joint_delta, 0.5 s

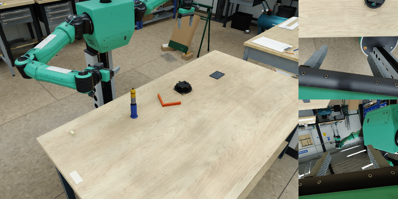R joints 66 65 -62 86 -18 97 94, 515 -317 423, -43 89 -14, -90 -43 0, 84. L joints 59 104 -41 129 -73 99 19, 337 474 407, 0 0 -100, -19 -98 0, 92. Torso joints 696. Base. Camera 1381 -869 960, -59 56 -59, 69 73 0

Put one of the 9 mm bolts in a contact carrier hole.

R500500500501500499500500 L500501499500500499499500 B500542500
